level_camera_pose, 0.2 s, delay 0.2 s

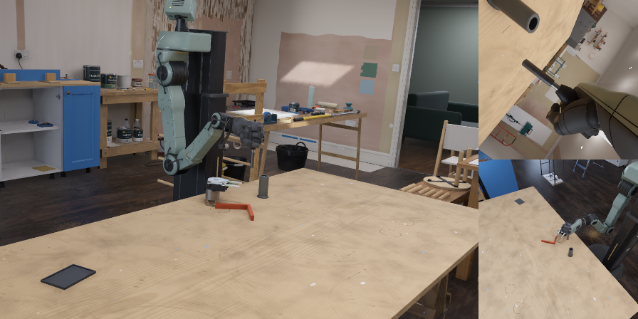R 78 356 1932, 4 2 -100, 100 4 4, 0, tips 44 75 124, 27 48 79, 7 47 79, -13 43 72. Base. Camera 615, 1 22 98, 100 -7 0
R520589733504502400600504504000t500500500i500500500m500500500r500500500 B500500500

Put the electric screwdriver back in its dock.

R533593741533503406594504533000t499502498i501508490m500509495r499508492
